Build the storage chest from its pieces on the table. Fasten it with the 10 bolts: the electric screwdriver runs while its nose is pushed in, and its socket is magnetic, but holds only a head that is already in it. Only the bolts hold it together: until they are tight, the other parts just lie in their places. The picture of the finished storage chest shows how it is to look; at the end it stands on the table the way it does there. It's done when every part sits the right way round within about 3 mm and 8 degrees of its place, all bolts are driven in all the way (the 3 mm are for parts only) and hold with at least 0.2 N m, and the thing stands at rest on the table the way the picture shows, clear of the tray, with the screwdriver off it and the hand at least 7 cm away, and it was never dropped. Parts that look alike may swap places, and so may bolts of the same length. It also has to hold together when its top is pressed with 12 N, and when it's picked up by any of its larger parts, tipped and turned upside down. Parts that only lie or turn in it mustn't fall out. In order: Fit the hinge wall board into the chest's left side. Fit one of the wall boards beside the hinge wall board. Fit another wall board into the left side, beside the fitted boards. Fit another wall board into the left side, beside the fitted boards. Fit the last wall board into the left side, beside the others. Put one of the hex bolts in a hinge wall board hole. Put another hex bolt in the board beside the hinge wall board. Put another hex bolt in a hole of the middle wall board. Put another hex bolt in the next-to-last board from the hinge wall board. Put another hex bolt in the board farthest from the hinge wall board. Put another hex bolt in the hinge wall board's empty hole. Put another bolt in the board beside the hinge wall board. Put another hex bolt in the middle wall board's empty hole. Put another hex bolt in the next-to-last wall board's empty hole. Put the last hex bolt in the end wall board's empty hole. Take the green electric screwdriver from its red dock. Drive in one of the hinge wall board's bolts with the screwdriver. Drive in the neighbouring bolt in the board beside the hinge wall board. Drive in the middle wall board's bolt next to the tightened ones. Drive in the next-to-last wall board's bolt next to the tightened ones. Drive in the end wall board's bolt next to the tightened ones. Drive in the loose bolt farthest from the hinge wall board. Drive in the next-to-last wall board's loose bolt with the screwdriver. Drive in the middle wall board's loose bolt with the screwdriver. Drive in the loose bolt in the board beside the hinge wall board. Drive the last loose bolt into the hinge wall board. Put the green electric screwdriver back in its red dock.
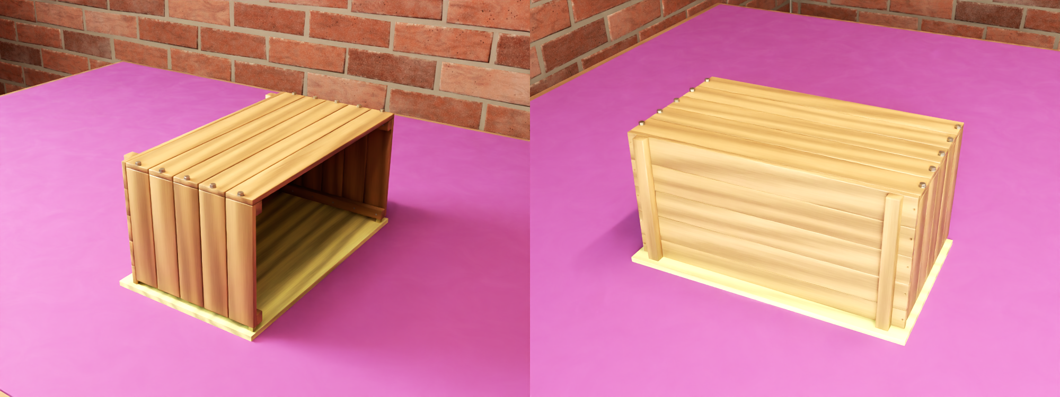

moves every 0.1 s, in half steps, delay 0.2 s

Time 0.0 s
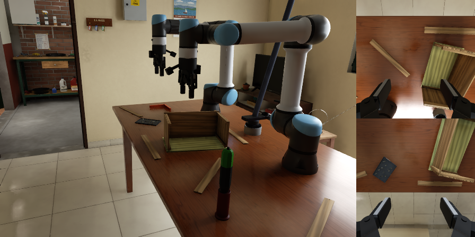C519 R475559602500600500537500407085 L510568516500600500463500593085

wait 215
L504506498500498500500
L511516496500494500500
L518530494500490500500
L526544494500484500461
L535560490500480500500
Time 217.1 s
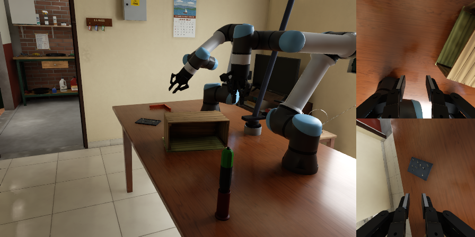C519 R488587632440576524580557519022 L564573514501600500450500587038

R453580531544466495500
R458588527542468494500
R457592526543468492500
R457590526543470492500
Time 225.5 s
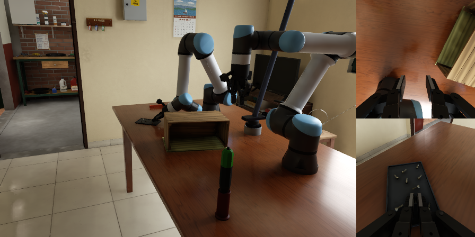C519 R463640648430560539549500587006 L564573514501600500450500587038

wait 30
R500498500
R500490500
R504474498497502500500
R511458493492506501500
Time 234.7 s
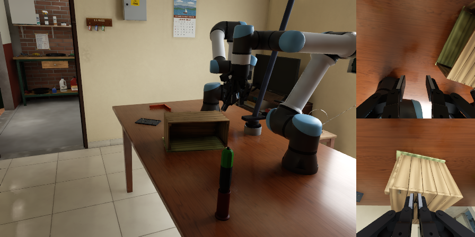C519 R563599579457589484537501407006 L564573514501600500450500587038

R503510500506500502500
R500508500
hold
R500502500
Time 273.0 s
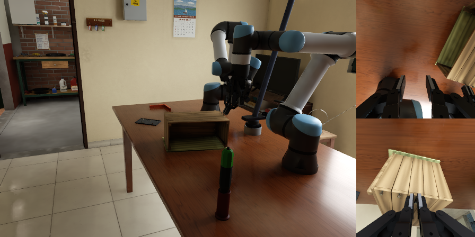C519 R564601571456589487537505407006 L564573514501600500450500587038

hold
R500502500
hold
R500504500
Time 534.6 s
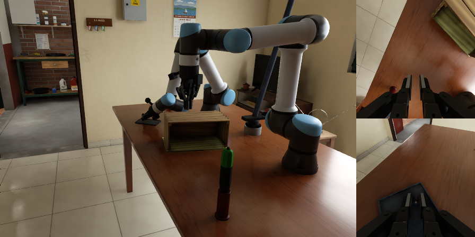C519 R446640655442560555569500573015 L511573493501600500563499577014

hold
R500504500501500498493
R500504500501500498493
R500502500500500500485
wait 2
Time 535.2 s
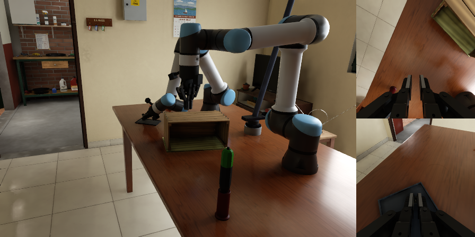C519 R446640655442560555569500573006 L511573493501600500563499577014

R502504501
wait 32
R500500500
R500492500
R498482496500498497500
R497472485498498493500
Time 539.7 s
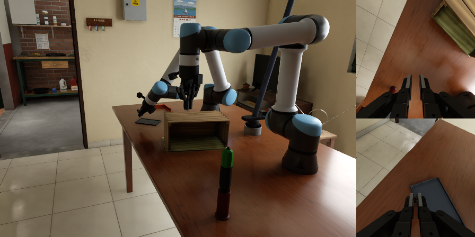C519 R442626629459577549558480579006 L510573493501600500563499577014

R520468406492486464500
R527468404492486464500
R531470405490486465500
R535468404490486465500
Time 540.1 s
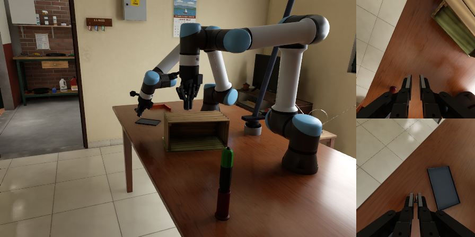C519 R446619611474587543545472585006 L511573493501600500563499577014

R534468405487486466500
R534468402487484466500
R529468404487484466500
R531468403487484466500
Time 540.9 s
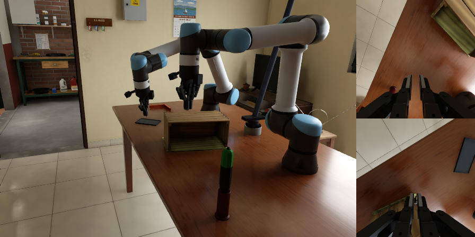C519 R461604569511596525510473596006 L511573493501600500563499577014

R564476428482484469500
R570474431481486470500
R567480437482488472500
R558492444484488476500
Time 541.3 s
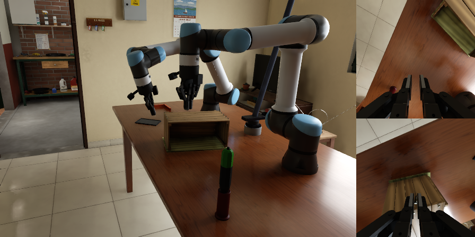C519 R476597551532593515492487599006 L511573493501600500563499577014

R543504456486490480500
R527514468489494485500
R516518482494498492500
R508520491
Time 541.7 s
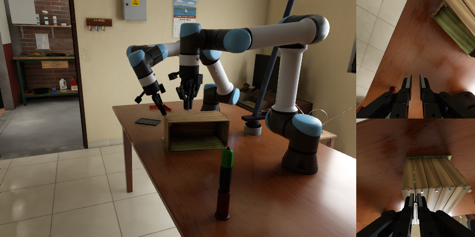C519 R485596542544590509484497599006 L510573493501600500563499577014

R500512497498500499500
R497506500
hold
hold
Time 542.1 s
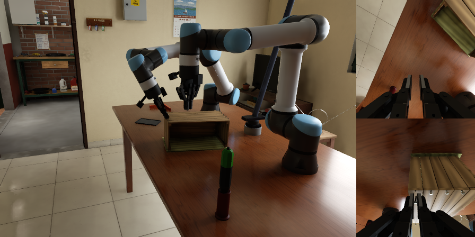C519 R487599541546588508484500599006 L511573493501600500563499577014

hold
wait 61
R500502500498500499500
R498506499496500499500
R498508499493500499500
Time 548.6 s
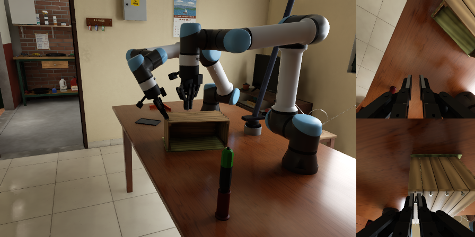C519 R486599541546588507483501599006 L511573493501600500563499577014

R498508499493500499500
R498508499
R500506500
R500504500
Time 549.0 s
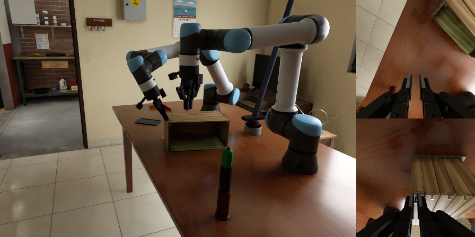C519 R486601540547588504483504599006 L511573493501600500563499577014

R500504500
hold
R500504500
hold
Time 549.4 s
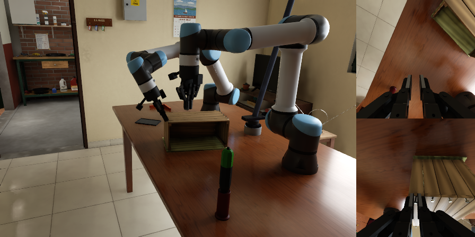C519 R486602540547588504483504599006 L511573493501600500563499577014

R500504500
hold
R499504502
hold
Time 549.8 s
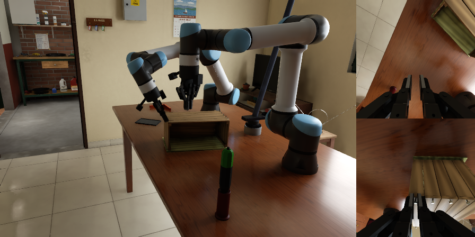C519 R486602540547588504483504599006 L511573493501600500563499577014

hold
R500500500
hold
hold
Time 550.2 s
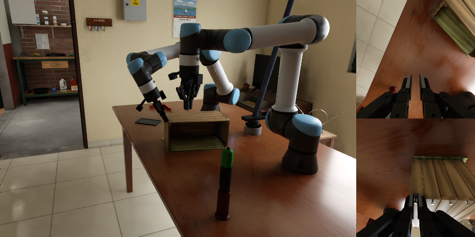C519 R486603540547588504484504599006 L511573493501600500563499577014

hold
hold
hold
hold
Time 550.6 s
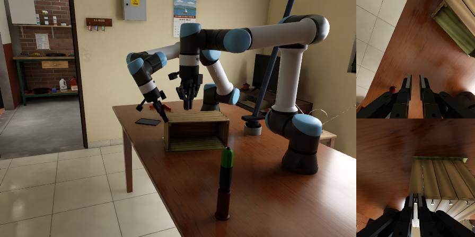C519 R486603540547588504483504599006 L511573493501600500563499577014

hold
hold
hold
hold
hold
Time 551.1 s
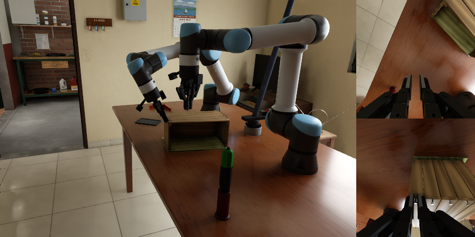C519 R486603540547588504483504599006 L511573493501600500563499577014

hold
hold
hold
hold
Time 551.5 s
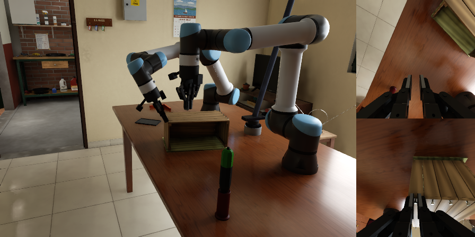C519 R486603540547588504483504599006 L511573493501600500563499577014

hold
hold
hold
hold
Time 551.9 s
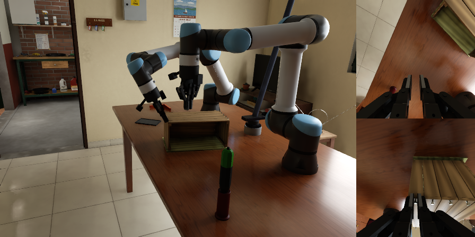C519 R486603540547588504483504599006 L511573493501600500563499577014

hold
hold
hold
hold
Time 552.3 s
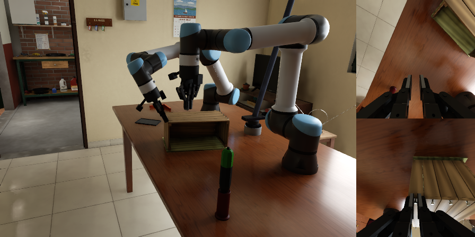C519 R486603540547588504483504599006 L511573493501600500563499577014

hold
hold
hold
hold
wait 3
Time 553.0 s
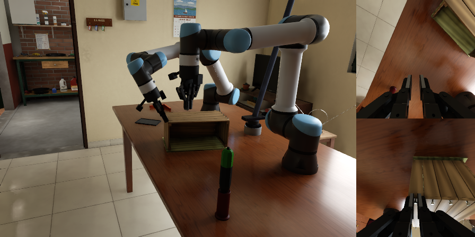C519 R486603540547588504483504599006 L511573493501600500563499577014

hold
hold
hold
hold
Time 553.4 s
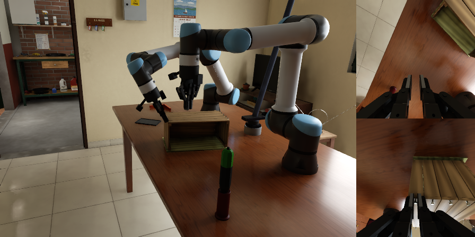C519 R486603540547588504483504599006 L511573493501600500563499577014

hold
hold
hold
hold
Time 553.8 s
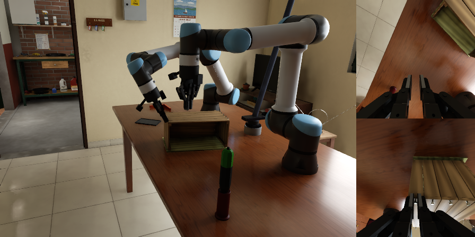C519 R486603540547588504483504599006 L511573493501600500563499577014

hold
hold
hold
hold
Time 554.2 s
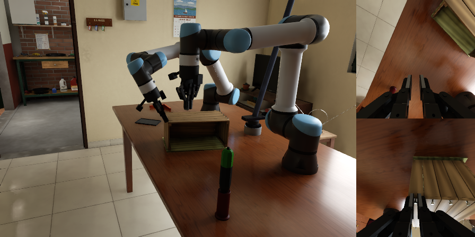C519 R486603540547588504483504599006 L511573493501600500563499577014

hold
hold
hold
hold
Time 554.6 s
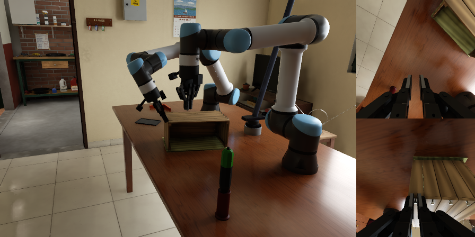C519 R486603540547588504483504599006 L511573493501600500563499577014

hold
hold
hold
hold
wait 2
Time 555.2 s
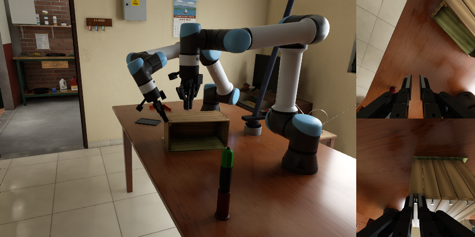C519 R486603540547588504483504599006 L511573493501600500563499577014

hold
hold
hold
hold
hold
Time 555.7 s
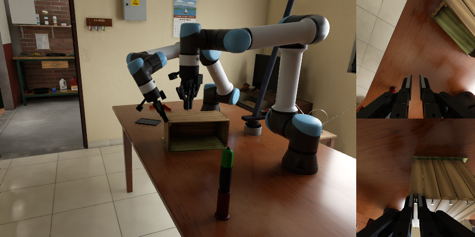C519 R486603540547588504483504599006 L511573493501600500563499577014

hold
hold
R500500500500500500515 L501500498
R500500500500500500508 L502500491
L506500481
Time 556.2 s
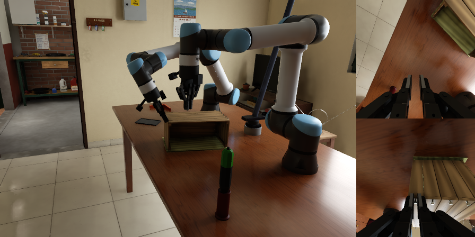C519 R486603540547588504483504599008 L511573493501600500563499577014

L513500464
L520500446500500500540
L527500431500498500540
R500498500 L532500420500498500540
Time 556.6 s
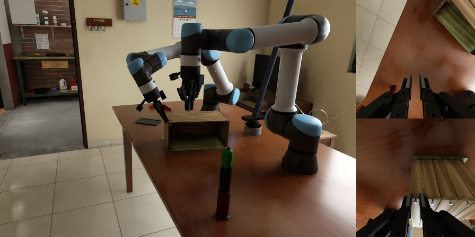C519 R486603540547588504484504599014 L513573485501600500563499577019

R498494499 L534498408500500500514
R497490500 L535500401
R497482500 L535500404
R497472500502504501500 L537498405
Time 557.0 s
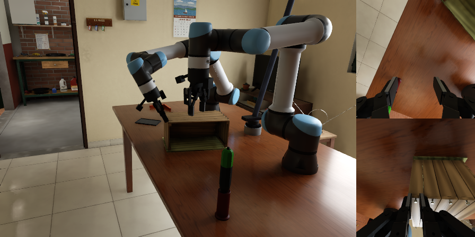C519 R486602540547588504484504599014 L520573469500600501563499578064

R499466502504516501500 L535500406
R500464503508530499500 L534502405498498499500
R505466507513544500500 L534504408
R511470509516556500500 L534504408
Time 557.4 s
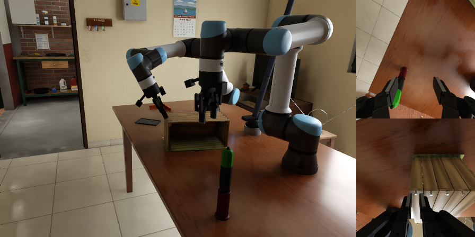C519 R486595541546589501496501600014 L528573445500600501563499578064

R516474511518566500500 L531508418
R519478511521574500496 L526512430
R522480511520574498500 L520512446
R521482513518574497500 L514512462
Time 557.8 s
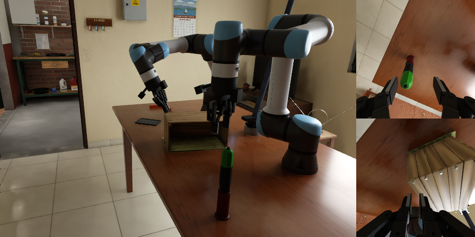C519 R488589543545589493537489592014 L535574429500600501562499578064

R522482514518574494500 L507512480
R524486515518574492500 L502510491
R524492515518576489500 L500506497
R524496515516574485500
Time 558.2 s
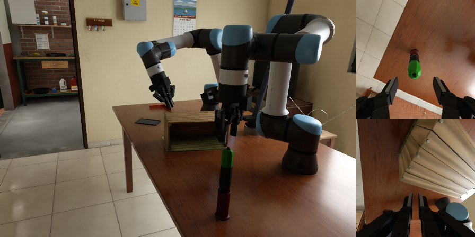C519 R493586545540590482579476556010 L537577422501600501562499578064

R525498516514574483500
R527498515514574480500
R527498515515576479500
R525500516514574478500
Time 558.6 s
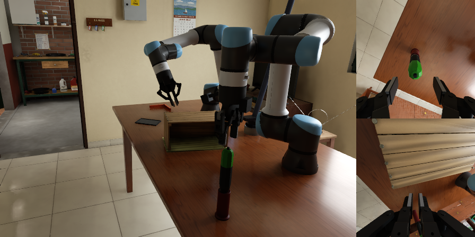C519 R499585549537588471592462502010 L537577421501600501562499578064

R525500516512572476500
R525500516511574472500
R527500515510574469500
R527500515509572468500
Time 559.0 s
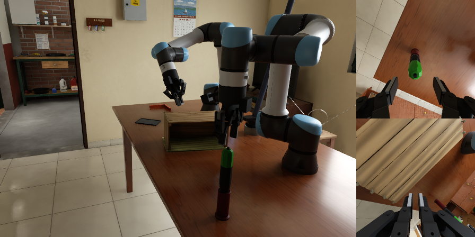C519 R505585553532585458565448444010 L537577421501600501562499578064

R528500516509572465500
R527498515509570465500
R525500514508568462500
R525504514505568460500
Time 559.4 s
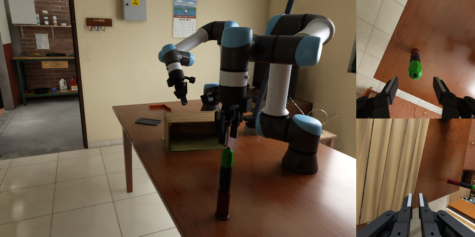C519 R511585556527581448512443418010 L537577421501600501562499578064

R527508515505566457500
R527508515504566456500
R522514514503564453500
R522516514500562450500
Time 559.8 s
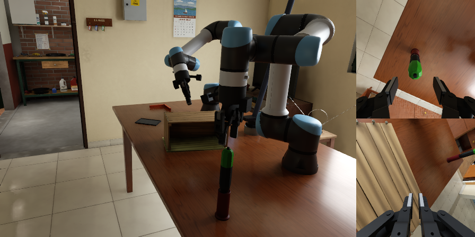C519 R517586559523575438454453425010 L537577421501600501562499578064

R521520513502560449500
R519520511500558450500
R516524511501550456500
R515528510500542463500
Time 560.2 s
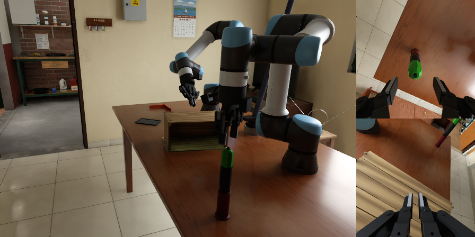C519 R521590562519568430413479456010 L537577421501600501562499578064

R510528506499530473500
R507528504499518483500
R503524503499508492500
R502516501
